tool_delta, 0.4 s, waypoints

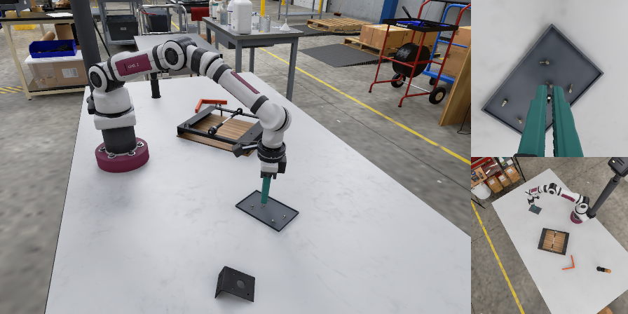R 85 535 675, -4 100 9, 10 -8 99, 6. Camera 575, 1 52 86, 100 -1 0

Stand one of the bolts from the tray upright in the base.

R529625483469529538499
